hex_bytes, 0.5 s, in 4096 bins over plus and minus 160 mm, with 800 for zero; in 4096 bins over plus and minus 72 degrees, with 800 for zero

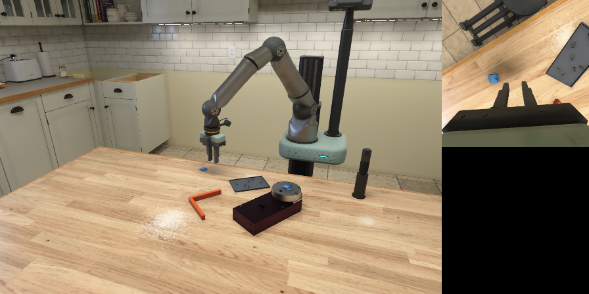R -41 533 1147, 1 100 0, 73 0 -69, 27. Base. Camera 608, -1 38 92, 100 2 0

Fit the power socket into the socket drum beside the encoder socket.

7F450C9F48078017CBC1C800800800
